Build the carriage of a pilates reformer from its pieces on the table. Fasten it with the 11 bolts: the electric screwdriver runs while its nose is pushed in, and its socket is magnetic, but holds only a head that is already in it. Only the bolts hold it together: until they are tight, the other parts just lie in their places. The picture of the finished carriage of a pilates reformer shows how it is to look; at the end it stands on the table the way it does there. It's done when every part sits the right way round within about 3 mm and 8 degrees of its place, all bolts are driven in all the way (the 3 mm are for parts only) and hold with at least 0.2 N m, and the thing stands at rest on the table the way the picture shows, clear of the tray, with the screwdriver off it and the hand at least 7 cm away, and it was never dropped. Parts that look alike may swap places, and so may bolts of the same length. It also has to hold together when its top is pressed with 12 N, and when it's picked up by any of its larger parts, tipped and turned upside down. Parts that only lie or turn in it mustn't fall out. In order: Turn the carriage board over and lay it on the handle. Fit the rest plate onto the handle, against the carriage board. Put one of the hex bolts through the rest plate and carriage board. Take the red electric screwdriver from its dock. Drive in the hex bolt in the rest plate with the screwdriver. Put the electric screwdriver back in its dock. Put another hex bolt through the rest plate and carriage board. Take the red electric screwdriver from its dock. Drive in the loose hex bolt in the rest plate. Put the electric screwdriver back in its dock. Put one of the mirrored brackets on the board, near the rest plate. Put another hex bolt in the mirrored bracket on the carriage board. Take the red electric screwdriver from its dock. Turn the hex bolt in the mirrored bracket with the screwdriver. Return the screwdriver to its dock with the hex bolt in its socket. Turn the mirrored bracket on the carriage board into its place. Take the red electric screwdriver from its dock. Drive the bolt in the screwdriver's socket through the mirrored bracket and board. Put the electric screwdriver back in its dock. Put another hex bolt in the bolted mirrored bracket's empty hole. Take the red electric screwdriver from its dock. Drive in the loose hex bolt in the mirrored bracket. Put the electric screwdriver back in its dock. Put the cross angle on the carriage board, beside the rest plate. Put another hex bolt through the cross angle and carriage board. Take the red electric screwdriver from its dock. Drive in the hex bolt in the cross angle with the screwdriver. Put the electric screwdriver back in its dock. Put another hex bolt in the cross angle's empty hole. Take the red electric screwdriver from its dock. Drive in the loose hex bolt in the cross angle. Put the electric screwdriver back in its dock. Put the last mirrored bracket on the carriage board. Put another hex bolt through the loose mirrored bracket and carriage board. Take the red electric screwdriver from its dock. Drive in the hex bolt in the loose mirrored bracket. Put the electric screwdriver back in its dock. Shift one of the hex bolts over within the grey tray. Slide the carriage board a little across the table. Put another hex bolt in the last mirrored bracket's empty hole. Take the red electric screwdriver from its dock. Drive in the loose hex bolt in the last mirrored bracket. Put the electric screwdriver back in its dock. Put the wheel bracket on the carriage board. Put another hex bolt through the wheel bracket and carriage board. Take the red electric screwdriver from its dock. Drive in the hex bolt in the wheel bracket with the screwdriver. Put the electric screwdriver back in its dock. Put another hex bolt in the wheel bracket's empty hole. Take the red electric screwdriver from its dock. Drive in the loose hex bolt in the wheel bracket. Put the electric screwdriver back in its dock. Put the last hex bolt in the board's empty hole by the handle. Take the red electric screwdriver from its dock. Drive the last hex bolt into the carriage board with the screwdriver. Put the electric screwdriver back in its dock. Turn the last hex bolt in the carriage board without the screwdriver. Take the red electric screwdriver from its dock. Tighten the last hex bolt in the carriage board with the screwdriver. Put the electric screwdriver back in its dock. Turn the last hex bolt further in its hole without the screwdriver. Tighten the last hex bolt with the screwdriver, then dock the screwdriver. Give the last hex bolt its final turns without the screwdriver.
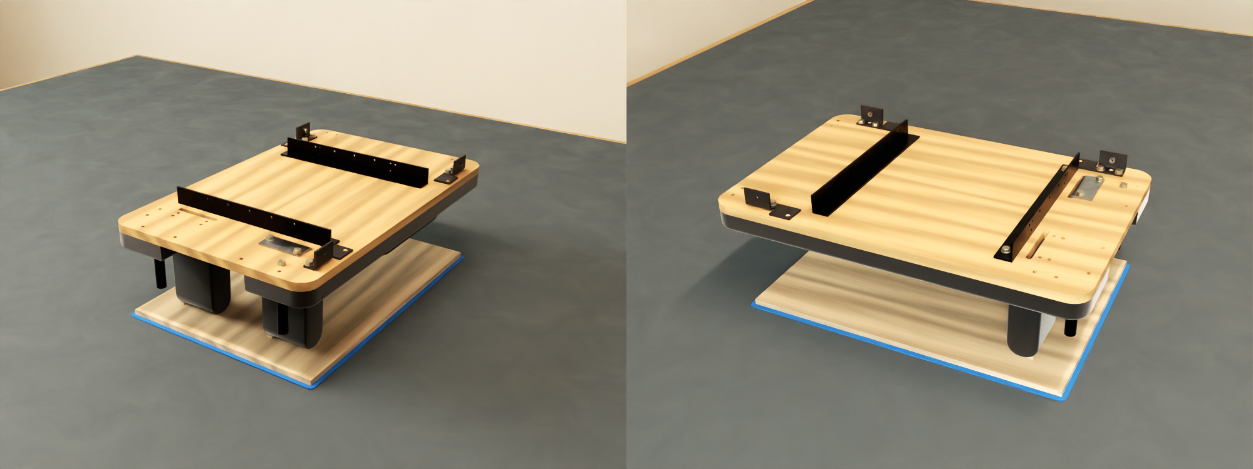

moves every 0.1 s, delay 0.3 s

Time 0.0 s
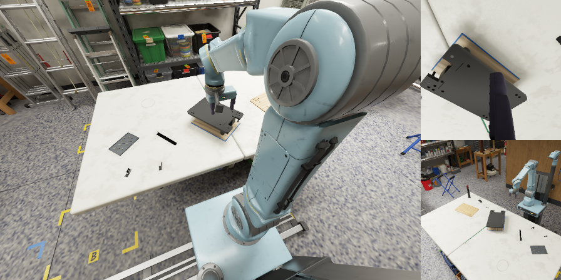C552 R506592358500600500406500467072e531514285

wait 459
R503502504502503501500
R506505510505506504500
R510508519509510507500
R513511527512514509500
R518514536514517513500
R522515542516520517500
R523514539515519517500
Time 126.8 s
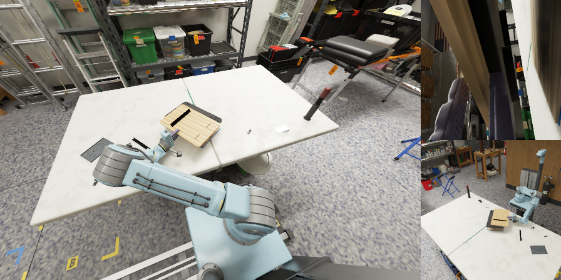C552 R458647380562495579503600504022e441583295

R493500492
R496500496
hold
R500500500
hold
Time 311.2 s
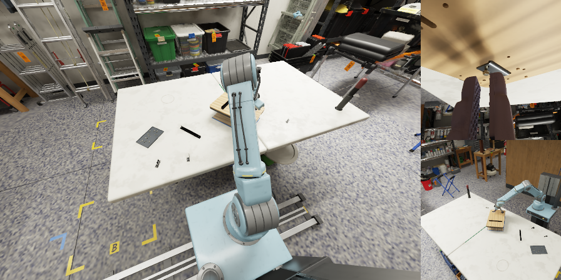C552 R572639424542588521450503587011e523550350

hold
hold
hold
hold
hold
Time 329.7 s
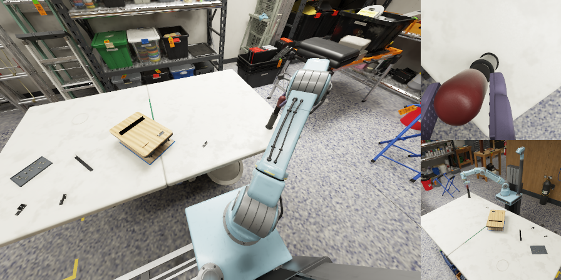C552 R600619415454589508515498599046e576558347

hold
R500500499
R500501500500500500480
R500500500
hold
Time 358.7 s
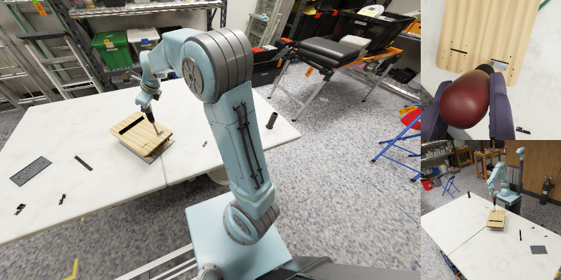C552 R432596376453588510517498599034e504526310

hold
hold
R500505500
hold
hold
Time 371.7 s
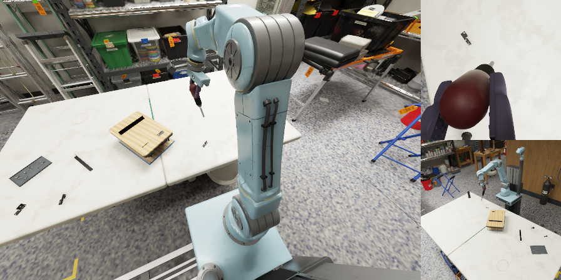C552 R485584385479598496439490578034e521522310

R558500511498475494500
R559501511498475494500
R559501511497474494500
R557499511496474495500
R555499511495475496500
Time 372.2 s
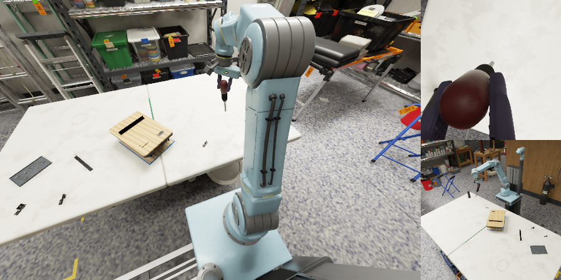C552 R516584390493599488409499542034e529523316

R556499510495476496500
R555499510494476496500
R556499511494475496500
R555499511493476497500
R555498510492476497500
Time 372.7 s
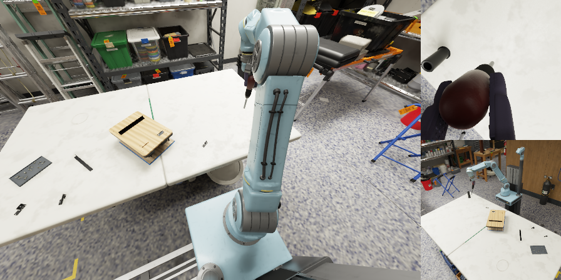C552 R547584396509598480400508495034e537527324

R556499510491476497500
R554499509491476498500
R551499508491478499500
R546500506491480499500
R536502505492484499500
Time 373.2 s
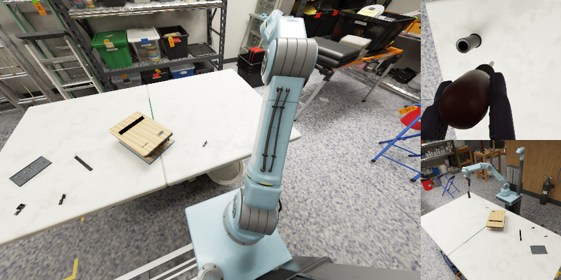C552 R578584401524593473414508450034e546535334

R526504505494489499500
R514506503497493499500
R506506501
R501504500500499500500
R500504502
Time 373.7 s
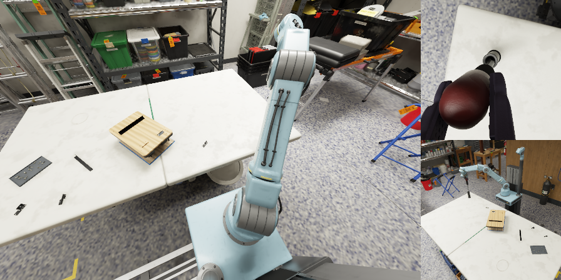C552 R598585404534589469432500427034e555544343

hold
hold
hold
hold
hold
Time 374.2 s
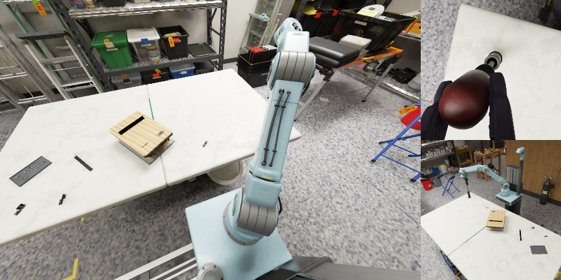C552 R599588405535589469434500425034e555544343

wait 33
R500502500
R500507501500500499500
R500515502
R499524501e506503501
R499531500
R499535499
R499535500
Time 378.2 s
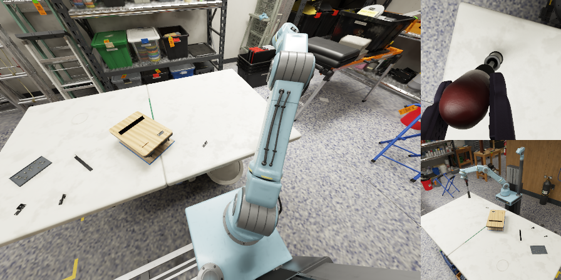C552 R599593405535588469433500425034e556545344

R500531499
R500523500
R500516500
R500511500
hold
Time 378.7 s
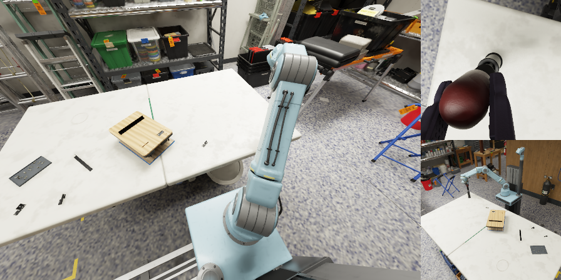C552 R598611405535588469433500425034e558547345

hold
hold
hold
hold
hold
hold
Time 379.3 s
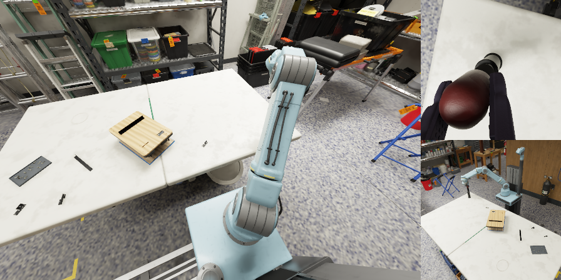C552 R599615405535588469433500425034e559548346

R500500500
R500502501
R500504501
R500504501
R500503500
R500502500
R501501500
R501501500
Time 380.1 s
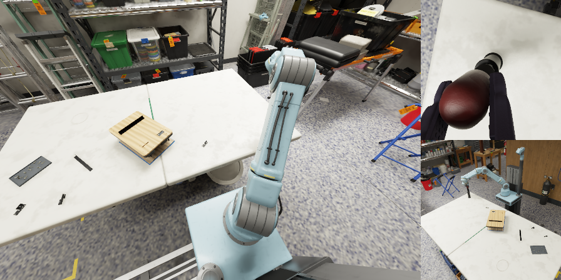C552 R599616406535588469433500425034e559549346

hold
R500501500
hold
R500501500
hold
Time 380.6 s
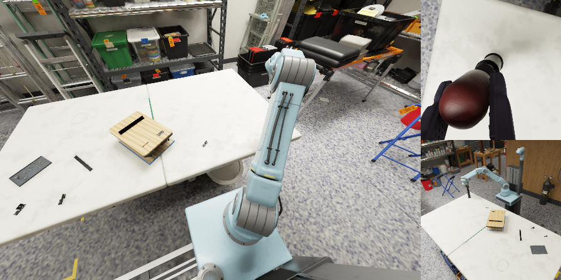C552 R599617406535588469433500425034e559549346

R500501500
hold
R500501500
R500499500
hold
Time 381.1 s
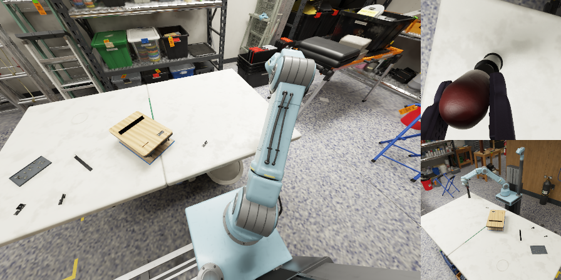C552 R599618406535588469433500425034e560549347

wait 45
R500500500500500500514
R500500500500500500512
hold
hold
hold
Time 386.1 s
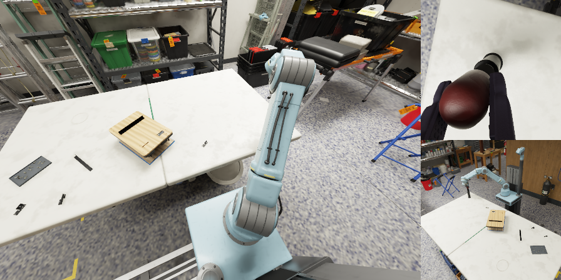C552 R599618406535588469433500425041e560549347

R500500498
R499500498
R499498498
R499495499
R499490498
R499484499
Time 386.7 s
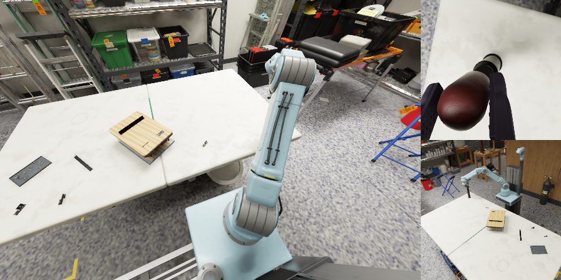C552 R599618405535588469433500425046e559549346

R499479501
R499477502
R500475502
R500475501
R498480500500499500500
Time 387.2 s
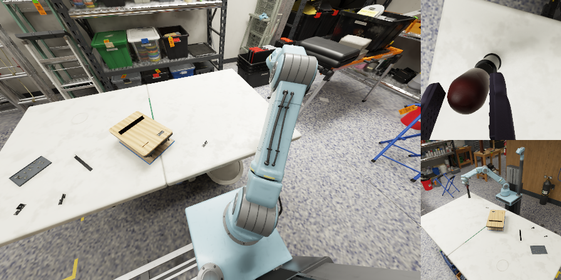C552 R598611405535588469433500425046e558547345

R491488499500497501465
R480495498501494502500
R468501496502491504500
R455504494503488505500
R448505494504486504500
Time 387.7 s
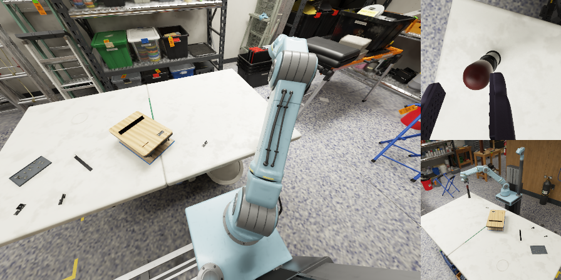C552 R596600405535589470435500424042e556544343

R444504493504485504500
R444503493504484504500
R448503494504484504500
R448504494504484503500
R449506495504485503500e489491486
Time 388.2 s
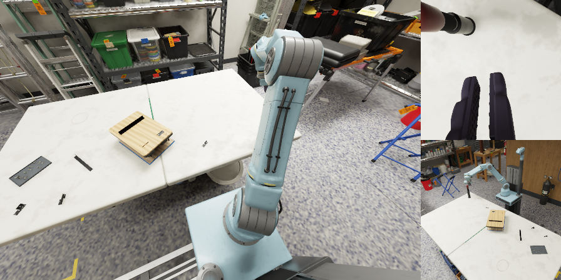C552 R572602402534593483455501411011e547533333

R447507497504484502500
R445507497505484501500
R445507496505484501500
R447507495504484501500
R449507495504484500500
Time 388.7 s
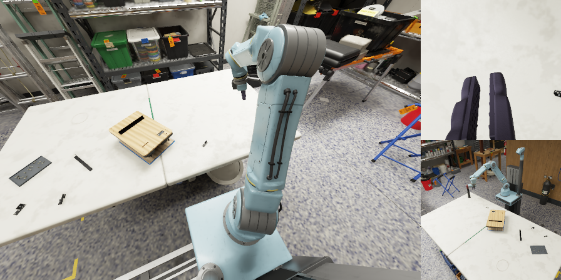C552 R543605400532595501484506402011e539527324

R447505495505484499500
R445505494505484499500
R444506495505484498500
R446506495505485497500
R446506495505485497500
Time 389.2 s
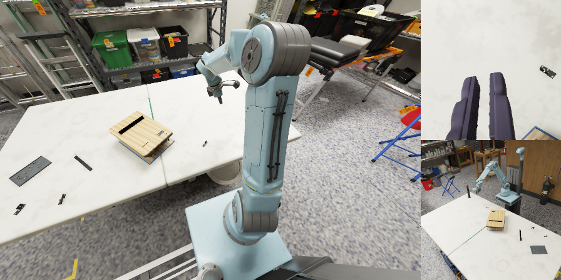C552 R513608397529594518514515402011e530526322

R446506495505484497500e479507506
R448505494505484496500
R448504493506485495500
R446504493506485495500
R447504494505485495500
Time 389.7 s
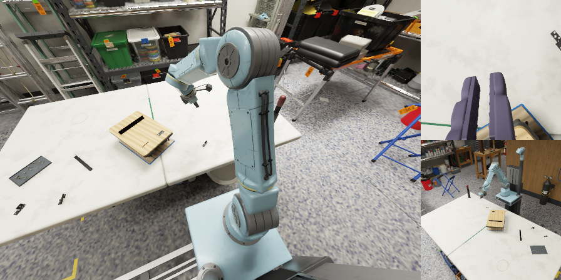C552 R483611395526590535543522412011e518528323

R447504495506485494500
R447503495506486493500
R448503494506487493500
R447503494506486492500e465519501
R446504495506486492500
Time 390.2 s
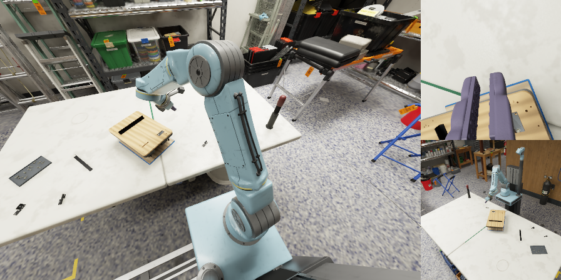C552 R454614391522583551568524431011e502534325

R446506496506487492500
R447507495507487491500
R449506494507488490500
R448503493507488490500
R450501492507488491500
